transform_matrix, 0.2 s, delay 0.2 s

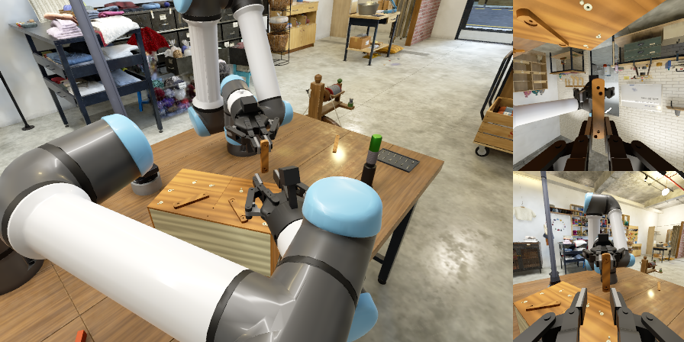R 553 29 282, -87 50 -1, 50 87 0, 32. L 471 93 311, 86 -50 -12, 51 86 3, 15. Camera 854 -306 619, -58 58 -57, 72 69 -3
right matrix: -0.009 0.498 -0.867 0.553 0.003 0.867 0.498 0.029 1.000 0.001 -0.010 0.282; gripper: 0.032
left matrix: -0.091 0.507 0.857 0.471 0.090 0.861 -0.500 0.093 -0.992 0.032 -0.124 0.311; gripper: 0.015

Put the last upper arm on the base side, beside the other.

right matrix: -0.003 0.501 -0.866 0.552 -0.002 0.866 0.501 0.029 1.000 0.003 -0.001 0.282
left matrix: -0.004 0.504 0.864 0.476 0.008 0.864 -0.504 0.071 -1.000 0.005 -0.007 0.310; gripper: 0.000
